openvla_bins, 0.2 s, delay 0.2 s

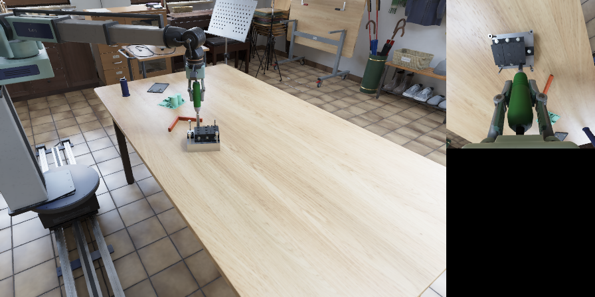R -107 -211 1165, 0 83 55, -100 2 -4, 30. Base. Camera 1428, 1 -84 -55

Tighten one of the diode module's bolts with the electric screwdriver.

128 130 129 128 128 128 1 128 128 128
